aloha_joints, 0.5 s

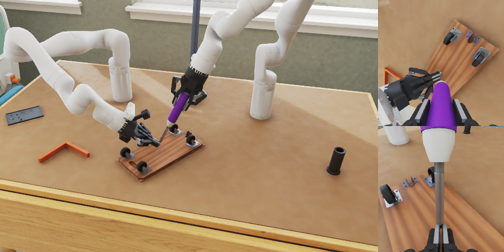R joints -30 77 -67 102 27 38 78, 436 -52 59, -26 71 -65, 94 34 0, 2. L joints -25 29 -72 116 27 33 120, 397 46 221, 15 -42 -89, 3 91 -42, 36. Camera 1430 303 868, -80 -18 -57, -22 98 0
[-0.428, 0.507, -1.265, 2.026, 0.478, 0.572, 2.094, 0.43, -0.520, 1.348, -1.175, 1.789, 0.471, 0.668, 1.354, 0.02]

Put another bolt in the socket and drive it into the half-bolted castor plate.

[-0.456, 0.506, -1.290, 2.026, 0.469, 0.577, 2.107, 0.31, -0.520, 1.351, -1.185, 1.789, 0.466, 0.669, 1.357, 0.00]
